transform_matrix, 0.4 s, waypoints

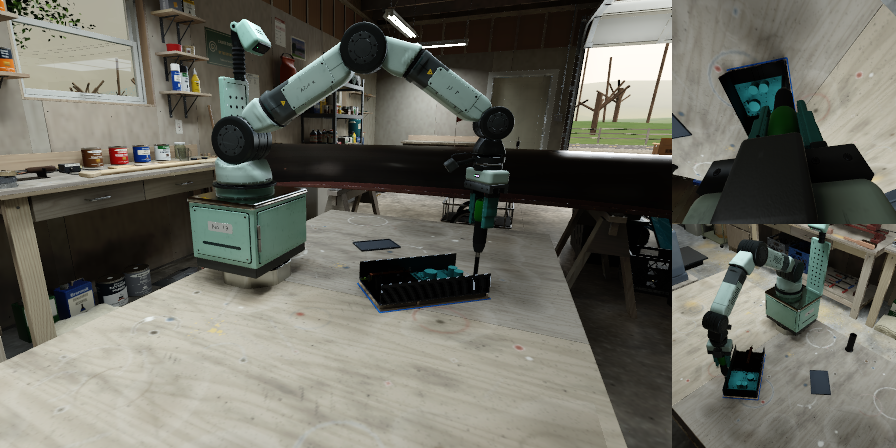R 578 114 202, 0 0 -100, 64 -77 0, 36. Camera 613 -800 418, -40 88 -26, 91 42 1
matrix: 0.772 0.636 0.000 0.578 0.636 -0.772 0.002 0.114 0.002 -0.002 -1.000 0.202; gripper: 0.036

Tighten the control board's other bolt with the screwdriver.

matrix: 0.773 0.635 0.000 0.577 0.635 -0.773 0.001 0.112 0.000 -0.001 -1.000 0.197; gripper: 0.001
